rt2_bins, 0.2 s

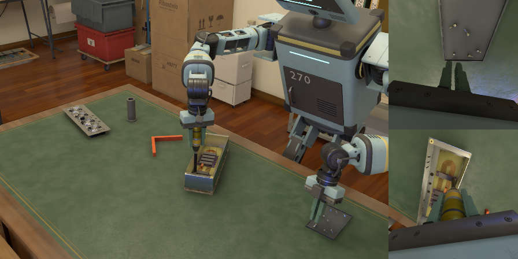R 618 -133 151, 0 0 -100, 89 -46 0, 33. L 538 322 43, 27 3 -96, 12 99 7, 8. Base. Camera 1550 775 918, -62 -62 -48, -71 70 2

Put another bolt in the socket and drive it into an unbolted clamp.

0 129 128 128 128 128 128 254 128 128 128 128 128 128 213 128 128 128
